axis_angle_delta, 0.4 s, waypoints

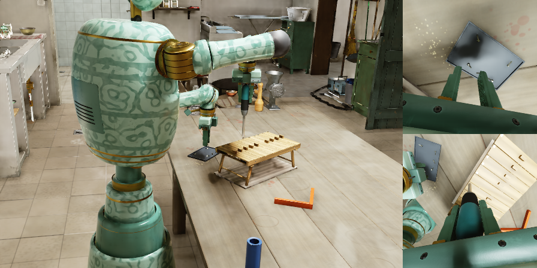R 471 -139 1048, 0 0 -100, 70 -71 1, 31. L 412 18 833, 0 0 -100, 82 57 0, 29. Base. Camera -816 -1275 1507, 64 69 -34, 74 -67 2

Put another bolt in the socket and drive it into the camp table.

right position: 0.1 0.0 -0.2; gripper: 0.0
left position: 0.1 0.0 0.1; rotation: 0.37 -0.84 -0.38 0.1
base: 0.0 0.0 0.0
